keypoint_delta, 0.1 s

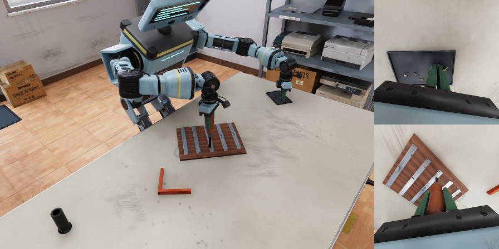R 63 705 970, 0 100 0, -47 0 -88, 31. L 520 836 1378, 0 100 0, -2 0 -100, 5. Base. Camera 851, -3 59 81, 100 5 0

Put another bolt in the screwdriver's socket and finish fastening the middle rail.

R500507500485500473514500527 L501501498500500507499500498 B500500500
